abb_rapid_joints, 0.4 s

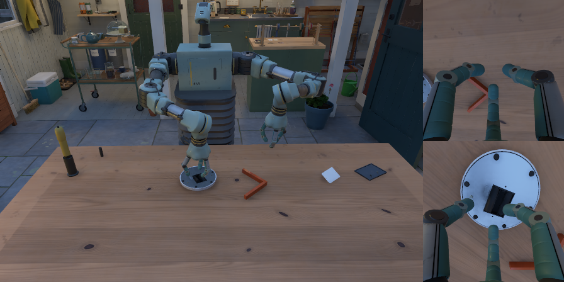R joints 87 5 -96 58 -121 109 92, 568 -23 830, -12 -6 -99, -30 95 -2, 46, tips 0 -42 150, 22 13 148, -22 13 148. L joints 79 54 -73 104 -130 126 121, 451 293 897, -13 -7 -99, -42 91 -1, 33, tips 0 24 147, 21 -12 147, -21 -13 147. Torso joints 303. Base. Camera 1532 41 1545, -86 -1 -51, 0 100 -1
T_ROB_R: MoveAbsJ [86.7,4.6,-96.4,58.5,-120.8,108.8,91.6], vmax, fine, tool0;
T_ROB_R: g_MoveTo 45.9;
T_ROB_R: Set_thumb [0.0,-42.2,150.1];
T_ROB_R: Set_index [22.0,12.5,148.1];
T_ROB_R: Set_middle [-22.1,12.7,148.1];
T_ROB_L: MoveAbsJ [79.1,54.1,-73.0,104.5,-130.4,126.1,120.9], vmax, fine, tool0;
T_ROB_L: g_MoveTo 32.9;
T_ROB_L: Set_thumb [0.0,24.4,146.8];
T_ROB_L: Set_index [21.0,-12.2,146.6];
T_ROB_L: Set_middle [-21.2,-12.5,146.5];
Set_torso [302.7];
Set_base [0.0,0.0,0.0];

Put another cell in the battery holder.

T_ROB_R: MoveAbsJ [84.2,7.8,-92.6,64.3,-125.6,104.5,112.3], vmax, fine, tool0;
T_ROB_R: g_MoveTo 21.7;
T_ROB_R: Set_thumb [0.0,-31.5,140.3];
T_ROB_R: Set_index [22.0,12.4,132.5];
T_ROB_R: Set_middle [-21.1,12.1,132.6];
T_ROB_L: g_MoveTo 33.0;
T_ROB_L: Set_thumb [0.0,24.7,147.1];
T_ROB_L: Set_index [21.1,-12.3,146.5];
T_ROB_L: Set_middle [-21.3,-13.0,146.8];
Set_base [0.0,-0.1,0.0];
